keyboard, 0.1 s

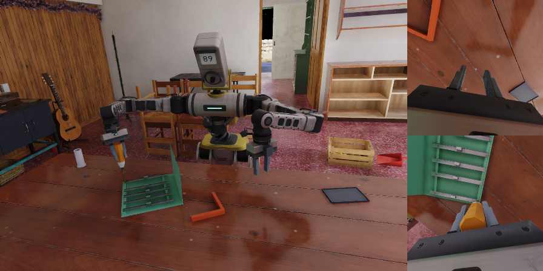R -417 505 1073, 16 97 -21, -78 -1 -62, 33. L 192 507 880, 1 100 0, 88 -1 48, 40. Base. Camera 1417, -2 37 93, 100 6 0

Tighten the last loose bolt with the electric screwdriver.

R> r2 x10
